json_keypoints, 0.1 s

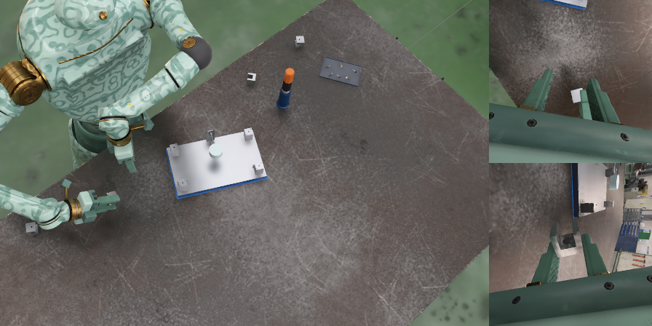R 431 -221 108, 24 84 -49, 5 50 87, 31. L 405 -115 225, 19 0 -98, 85 -49 17, 48. Base. Camera 1123 -407 1795, -29 32 -90, 66 75 6
{"right": {"points": [402.4, -321.3, 167.1, 429.5, -233.4, 86.0, 431.9, -208.2, 129.9]}, "left": {"points": [381.5, -115.1, 342.4, 433.6, -131.6, 230.3, 376.0, -98.2, 219.0]}, "base": [0.0, 0.0, 0.000]}

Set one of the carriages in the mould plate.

{"right": {"points": [392.3, -300.1, 166.7, 423.2, -197.2, 112.3, 429.5, -191.4, 130.7]}}
